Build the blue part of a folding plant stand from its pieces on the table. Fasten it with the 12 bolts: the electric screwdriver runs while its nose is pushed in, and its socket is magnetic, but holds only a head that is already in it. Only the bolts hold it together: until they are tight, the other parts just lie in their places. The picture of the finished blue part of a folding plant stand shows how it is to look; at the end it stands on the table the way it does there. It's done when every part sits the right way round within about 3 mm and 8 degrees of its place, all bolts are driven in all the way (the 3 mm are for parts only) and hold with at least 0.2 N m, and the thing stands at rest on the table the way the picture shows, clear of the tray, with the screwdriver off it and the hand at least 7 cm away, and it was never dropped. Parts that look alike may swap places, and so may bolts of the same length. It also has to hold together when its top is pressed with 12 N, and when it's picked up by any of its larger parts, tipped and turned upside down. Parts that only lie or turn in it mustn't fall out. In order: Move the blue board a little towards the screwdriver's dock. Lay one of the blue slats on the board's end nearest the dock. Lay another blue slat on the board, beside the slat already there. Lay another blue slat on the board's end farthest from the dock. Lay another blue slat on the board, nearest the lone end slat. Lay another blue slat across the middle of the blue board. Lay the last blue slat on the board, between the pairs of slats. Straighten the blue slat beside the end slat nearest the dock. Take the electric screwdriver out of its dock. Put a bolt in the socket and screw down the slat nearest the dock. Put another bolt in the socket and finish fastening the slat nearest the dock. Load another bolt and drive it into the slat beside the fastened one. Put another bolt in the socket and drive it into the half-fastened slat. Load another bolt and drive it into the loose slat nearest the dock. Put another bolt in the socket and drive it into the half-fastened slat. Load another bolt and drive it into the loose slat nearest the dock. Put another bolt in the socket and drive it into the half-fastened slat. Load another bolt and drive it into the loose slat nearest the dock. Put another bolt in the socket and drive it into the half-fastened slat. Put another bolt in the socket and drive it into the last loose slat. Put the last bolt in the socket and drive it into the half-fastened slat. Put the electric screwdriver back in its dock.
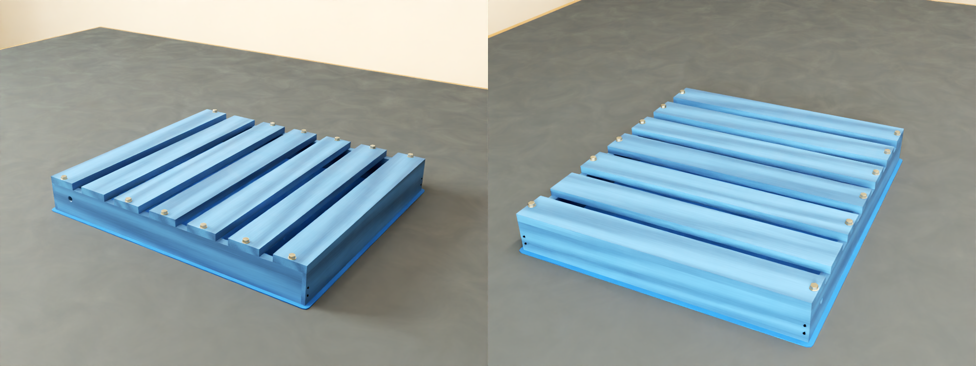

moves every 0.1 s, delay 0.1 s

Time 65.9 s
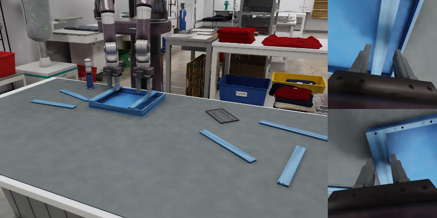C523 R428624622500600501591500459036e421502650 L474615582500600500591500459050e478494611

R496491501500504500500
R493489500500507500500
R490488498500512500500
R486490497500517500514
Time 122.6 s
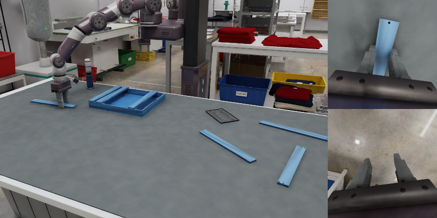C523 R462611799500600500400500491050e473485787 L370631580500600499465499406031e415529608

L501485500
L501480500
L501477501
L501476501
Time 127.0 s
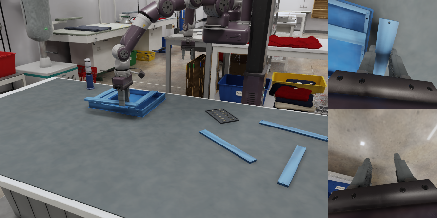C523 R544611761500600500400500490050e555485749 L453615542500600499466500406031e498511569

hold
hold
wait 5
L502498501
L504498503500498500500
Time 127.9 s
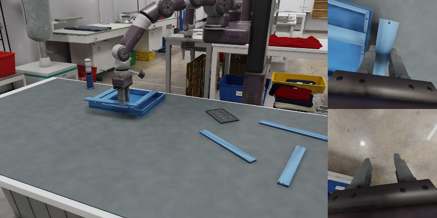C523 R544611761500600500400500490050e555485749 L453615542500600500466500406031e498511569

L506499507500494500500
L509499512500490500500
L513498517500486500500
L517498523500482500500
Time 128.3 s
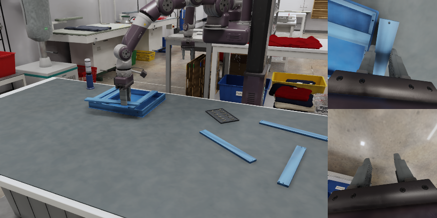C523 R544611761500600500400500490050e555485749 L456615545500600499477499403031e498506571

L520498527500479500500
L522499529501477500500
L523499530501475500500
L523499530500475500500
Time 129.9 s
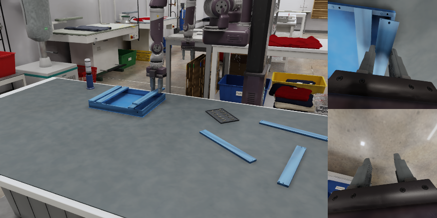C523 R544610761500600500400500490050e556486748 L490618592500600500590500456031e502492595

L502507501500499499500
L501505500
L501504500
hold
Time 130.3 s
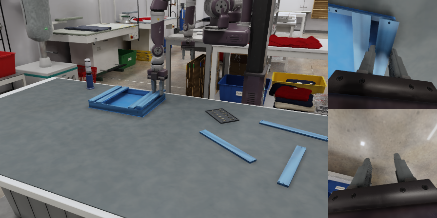C523 R544611761500600500400500490050e555485749 L491621593501600500591499459031e501495596

hold
hold
hold
hold
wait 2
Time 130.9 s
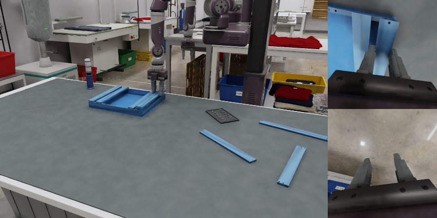C523 R544611761500600500400500490050e555485749 L491621593501600500591499458031e501495596

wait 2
L501500500
L501501500
L500502500500499501500
L500502500
L500503499
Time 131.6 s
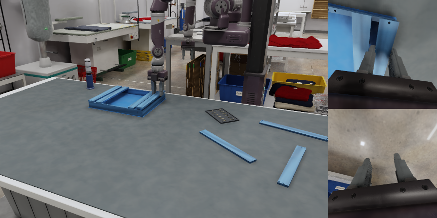C523 R544611761500600500400500490050e555485749 L491623593500600500591500459031e501496596

L500503499
L501502500
L501501500
L501501500
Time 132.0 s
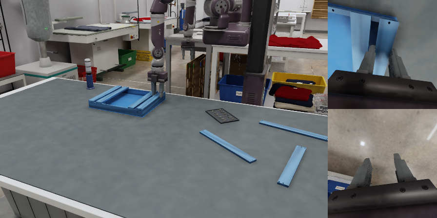C523 R544611761500600500400500490050e555485749 L491624593500600500591500459031e501498595

L501501500
L500501500
L501501499
L501501499500499501500
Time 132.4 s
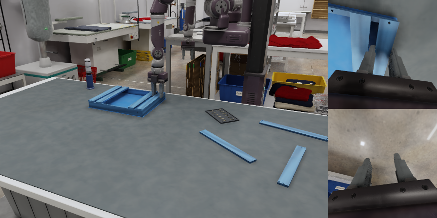C523 R544611761500600500400500490050e555485749 L491624593500600500591500459031e501498595

L500501500500500500500
L500500500500501500500
hold
L501500499500500500500
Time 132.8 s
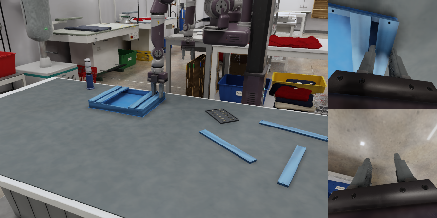C523 R544611761500600500400500490050e555485749 L491625593500600500591500459031e501498596

hold
hold
hold
hold
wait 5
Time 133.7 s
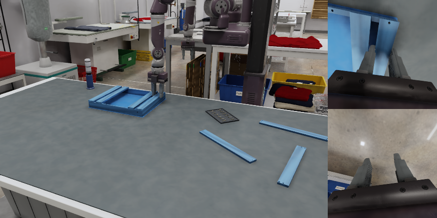C523 R544611761500600500400500490050e555485749 L491625593500600500591500459031e501498595

hold
hold
hold
hold
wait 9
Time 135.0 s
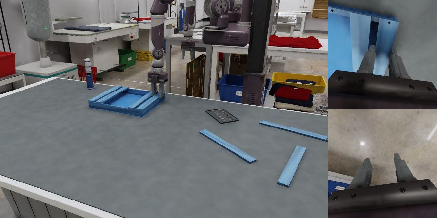C523 R544611761500600500400500490050e555485749 L491625593500600500591500459031e501498595

hold
hold
hold
hold
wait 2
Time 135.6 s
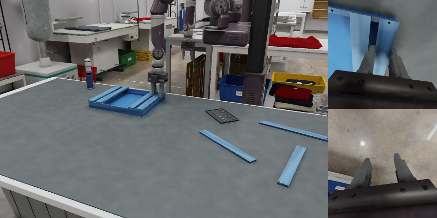C523 R544611761500600500400500490050e555485749 L491625593500600500591500459031e501498595

hold
hold
hold
hold
hold
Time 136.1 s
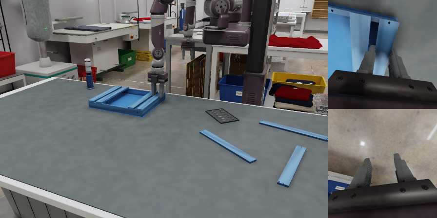C523 R544611761500600500400500490050e555485749 L491625593500600500591500459031e501498595

hold
hold
hold
hold
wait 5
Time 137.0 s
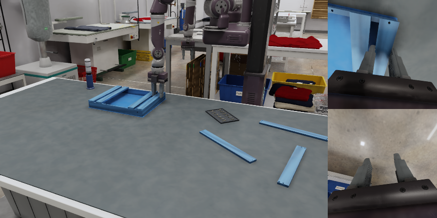C523 R544611761500600500400500490050e555485749 L491625593500600500591500459031e501498595

hold
hold
hold
hold
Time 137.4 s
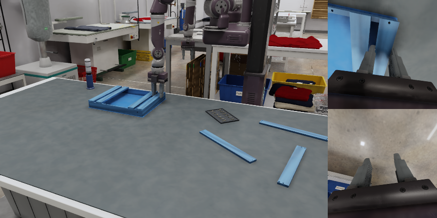C523 R544611761500600500400500490050e555485749 L491625593500600500591500459031e501498595

hold
hold
L500500500500500500515
L500501500500500500504
hold
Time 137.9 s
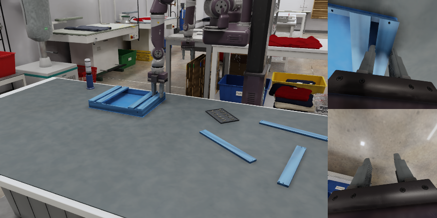C523 R544611761500600500400500490050e555485749 L491625593500600500591500459044e501498595

L500499500
L500497500
L501495500
L502493499
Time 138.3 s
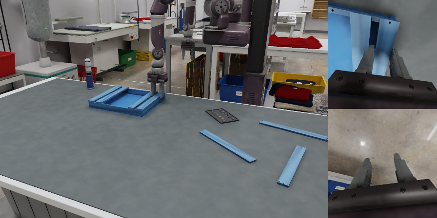C523 R544611761500600500400500490050e555485749 L491624593500600500591500459035e501497596

L504491494500499500500
L507489488500497500500
L511490481500494500500
L515491474500492500514
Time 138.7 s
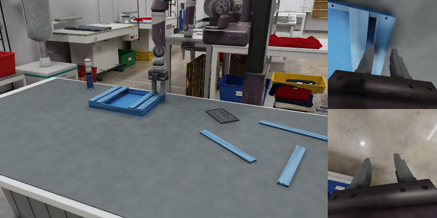C523 R544611761500600500400500490050e555485749 L493620590500600500593500462035e504493591

L520494466500491500500
L523497461500490500500
L524499459500489500500
L523501458500488499500
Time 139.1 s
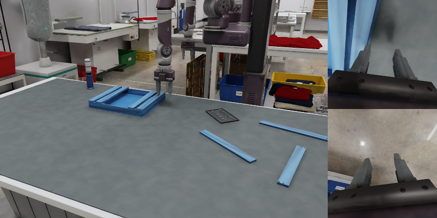C523 R544611761500600500400500490050e555485749 L502618574499600500597501476049e510492576

L523503458500488499500
L523503457499488500500
L522502456499489500500
L523502456500489500500e521504465
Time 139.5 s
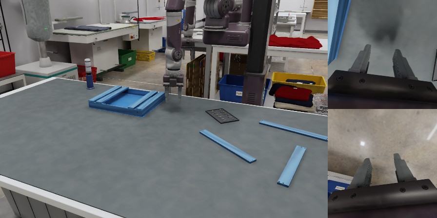C523 R544611761500600500400500490050e555485749 L513620556499600500600501494049e520494560

L523502456500488500500
L522501455500488500500e521503466
Re502501497 L522500456500488500500e522503468
L522500456499488500500
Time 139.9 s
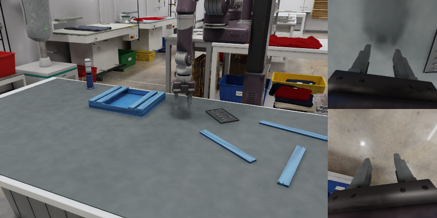C523 R544610761500600500400500490050e554485750 L523621537500600500599500512049e529494544

L523500457499489500500
L524498457499489500500
L524500458500488500500
L524500458500488500500
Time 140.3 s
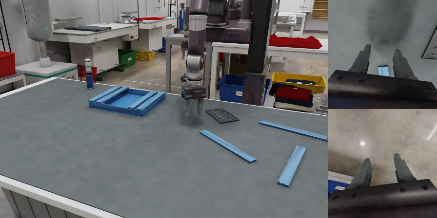C523 R544610761500600500400500490050e555485749 L533621519500600500596500529049e541498537

L524500458499489500500
L523501459499489499500
L521503464499490499500
L517506471499492500500
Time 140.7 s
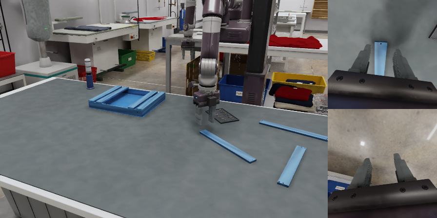C523 R544610761500600500400500490050e555485749 L543622500500600500589500546049e550504533

L513507478499494500500
L508508486499496500500
L504507493499498500500
L502505498
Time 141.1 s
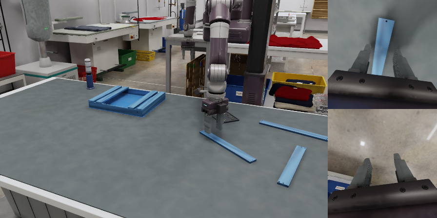C523 R544610761500600500400500490050e555485749 L548626492500600500585500553049e553512532

L501503500
hold
L500499501500500500500
hold
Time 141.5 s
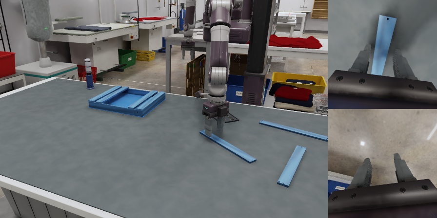C523 R544610761500600500400500490050e555485749 L548627492500600500585500553049e553513532

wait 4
L500500501
L500501501
L499504501
L499507501
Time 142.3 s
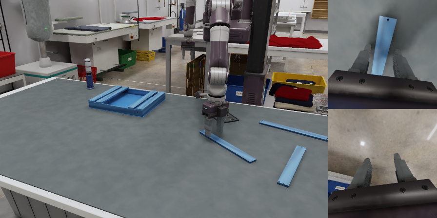C523 R544610761500600500400500490050e555485749 L548628492500600500585500553049e553514532

L499508501
L499508502
L500506501500499500500
L501504501
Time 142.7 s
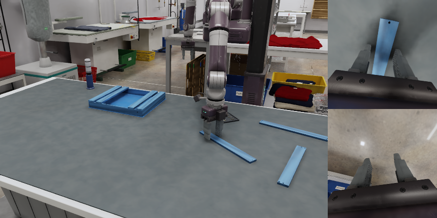C523 R544610761500600500400500490050e555485749 L547632492500600500585500553049e553518532

L501501500500500500500
L501500500
hold
hold
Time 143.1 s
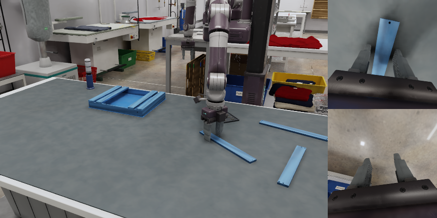C523 R544610761500600500400500490050e555485749 L547633492500600500585500553049e553519532

L500499501500500500472
hold
hold
hold
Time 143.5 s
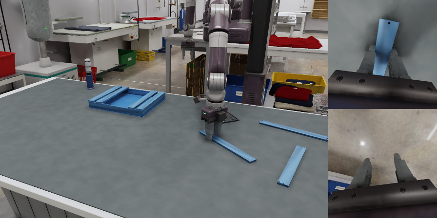C523 R544610761500600500400500490050e555485749 L547633492500600500585499553031e553519532

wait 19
L501497501
L501494501
L500491501
L499489502
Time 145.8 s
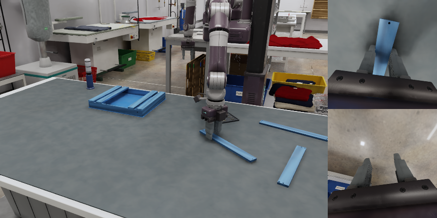C523 R544610761500600500400500490050e555485749 L547631492500600500585500553031e553516532

L496488507500502500500
L492487514500504500500
L486489522500505500500
L481491528500507500500
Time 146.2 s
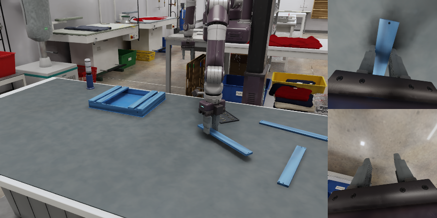C523 R544610761500600500400500490050e555485749 L543626498500600499587500549031e549508533

L476493534501509500500
L473494538501510500500
L473494540500510500500
L472494542501510500500
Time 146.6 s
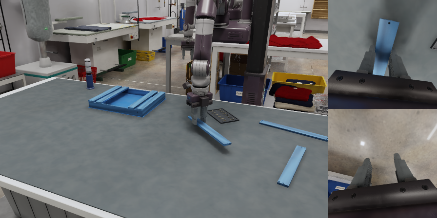C523 R544610761500600500400500490050e555485749 L532623514501600499593500536031e539500537

L472494542501510501500
L472494541501510501500
L472494541501511500500
L472494541500511500500
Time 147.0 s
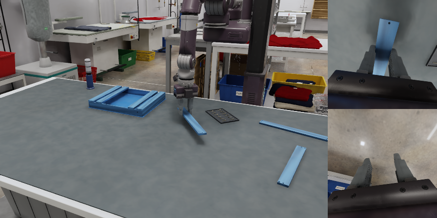C523 R544610761500600500400500490050e555485749 L519621532501600500598499520031e526495545

L472494541500510501500
L473494542501510501500
L473494541501510500500
L473494541500510500500e476496536
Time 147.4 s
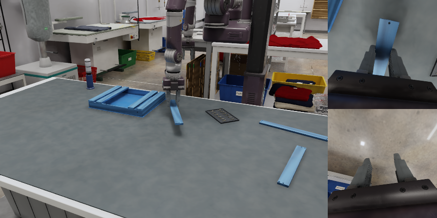C523 R544611761500600500400500490050e555485749 L506618551500600500600500505031e513492557

L472495541500511500500e481497541
Re499499501 L471495541500511500500
L471494539500510500500
L470497539500510500500e481499538
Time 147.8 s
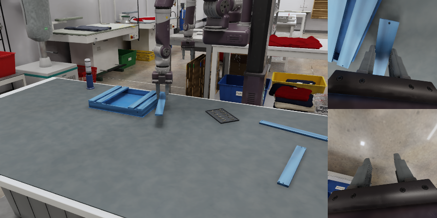C523 R544610761500600500400500490050e555485749 L494616569500600500599500488031e503490574

L471499540500511500500
L472496540500511500500
L472496541501510500500
L472498540501510501500
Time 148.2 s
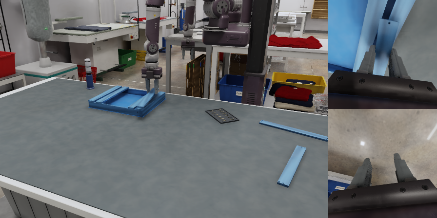C523 R544611761500600500400500490050e555485749 L481616587501600500596499473031e496490591

L475500536501509501500
L478503531501508501500
L483506523500506500500
L489508516500504500500
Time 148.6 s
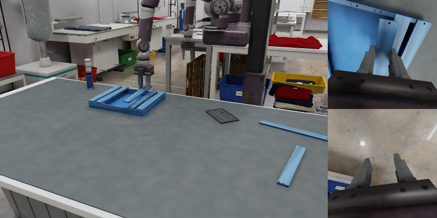C523 R544611761500600500400500490050e555485749 L472617600501600500592499461031e492493602

L494509509
L497508503
L500505500
L501503499
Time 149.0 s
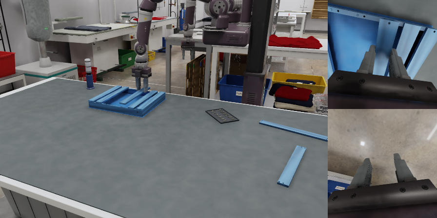C523 R544611761500600500400500490050e555485749 L470621603500600500591500460031e491497604

hold
hold
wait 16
L501501500
L501502500
